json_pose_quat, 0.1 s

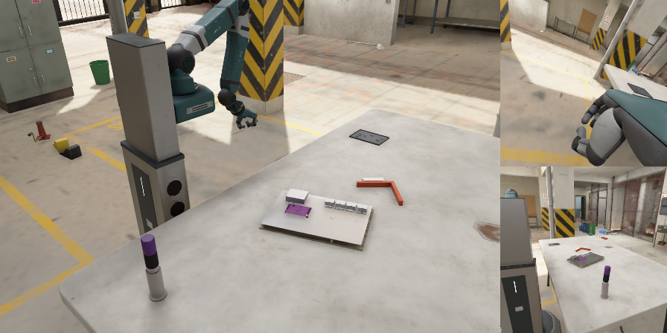R 410 69 49, 8 29 -95, 96 -27 -1, 2, tips 18 34 106, 18 59 108, 6 44 74. Base. Camera -716 -1303 815, 56 68 -48, 75 -65 -4
{"arm": {"position": [0.410, 0.069, 0.049], "rotation": [0.095, -0.788, -0.596, -0.121], "gripper": 0.002, "thumb": [0.018, 0.034, 0.106], "index": [0.018, 0.059, 0.108], "middle": [0.006, 0.044, 0.074]}, "base": [0.000, 0.000, 0.000]}

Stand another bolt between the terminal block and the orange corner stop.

{"arm": {"position": [0.411, 0.052, 0.049], "rotation": [0.090, -0.801, -0.578, -0.127], "thumb": [0.018, 0.035, 0.106], "middle": [0.006, 0.044, 0.075]}, "base": [0.007, 0.000, 0.015]}
